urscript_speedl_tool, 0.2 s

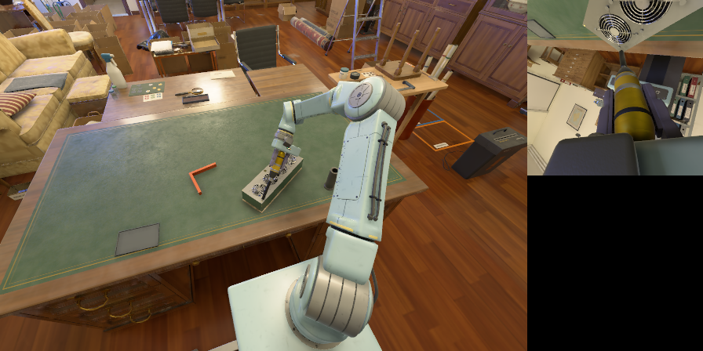R 37 573 546, -36 69 -62, 87 49 4, 33. Base. Camera 1524, 0 76 65, 100 0 0

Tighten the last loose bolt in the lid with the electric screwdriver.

speedl(in_tool([0.004, -0.006, 0.019, 0.00, 0.00, 0.00]), a=5)
rq_move(254)
set_base([0.000, 0.000, 0.00])
